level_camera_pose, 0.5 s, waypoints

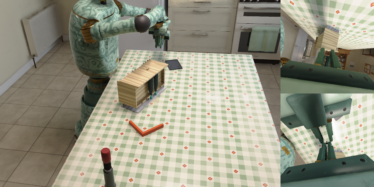R 87 748 1775, 0 100 0, 96 0 -28, 6. L 93 770 1794, -25 48 -84, 96 0 -28, 20. Base. Camera 1723, -2 54 84, 100 4 0
R522687694500600500596500472006 L523693698475548416596500472020 B500500500

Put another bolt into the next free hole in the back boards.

R517683683500600500596500472004 L528698706477556420595494468020
